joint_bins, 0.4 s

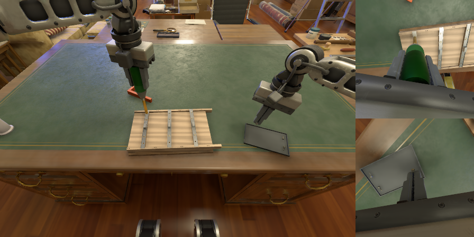R joints 67 58 -72 98 -93 89 -111, 435 -275 78, -8 13 -99, 51 85 7, 2. L joints 101 28 -98 84 -80 88 36, 499 121 182, 0 -1 -100, -31 -95 1, 37. Torso joints 356. Base. Head 0 50. Camera 117 0 465, 64 0 -77, 0 -100 0

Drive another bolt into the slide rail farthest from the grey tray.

121 100 136 123 149 117 191 0 128 128 128 127 128 128 127 0 128 128 128 128 128 128
